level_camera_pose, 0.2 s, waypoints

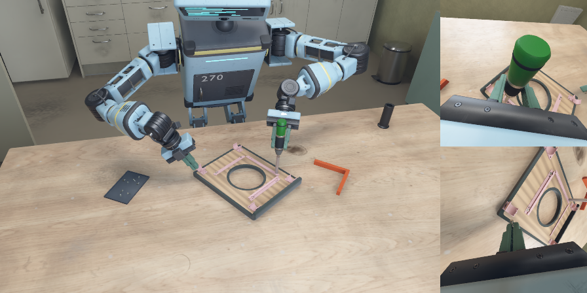R -102 805 954, 51 86 5, 85 -51 11, 2. L 193 719 957, -21 56 -80, -97 0 25, 31. Base. Camera 876, -1 60 80, 100 1 0
R475701489551586505585449511002 L548680489479556420403500525031 B500500500

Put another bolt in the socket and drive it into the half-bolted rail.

R480701489555583505582447478000 L548680489479557420403500525000
